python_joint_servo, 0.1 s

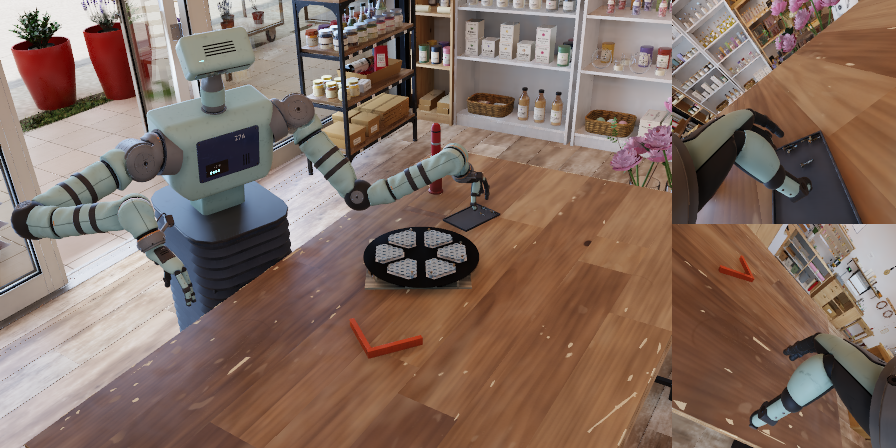R joints 19 81 -3 130 86 -81 62, 454 -319 149, 1 0 -100, 98 17 1, 81, tips 13 -11 103, 18 87 105, 3 89 105. L joints 46 17 60 84 -12 -102 85, 451 642 40, 19 7 -98, 33 -94 0, 44, tips 13 0 102, 13 -76 102, 5 -37 62. Torso joints 183. Base. Camera 1752 -718 1007, -74 47 -48, 57 82 -7
right.servo_j([0.331, 1.417, -0.052, 2.269, 1.500, -1.413, 1.079])
right.gripper.move(0.081)
right.move_thumb(0.013, -0.011, 0.103)
right.move_index(0.018, 0.087, 0.105)
right.move_middle(0.003, 0.089, 0.105)
left.servo_j([0.809, 0.298, 1.048, 1.470, -0.215, -1.775, 1.490])
left.gripper.move(0.044)
left.move_thumb(0.013, 0.000, 0.102)
left.move_index(0.013, -0.076, 0.102)
left.move_middle(0.005, -0.037, 0.062)
torso.move(0.183)
base.move(0.000, 0.000, 0.000)

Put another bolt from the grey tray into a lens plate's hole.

right.move_index(0.018, 0.089, 0.104)
left.servo_j([0.794, 0.287, 1.055, 1.492, -0.189, -1.762, 1.469])
left.gripper.move(0.029)
left.move_thumb(0.013, -0.012, 0.090)
left.move_index(0.013, -0.066, 0.092)
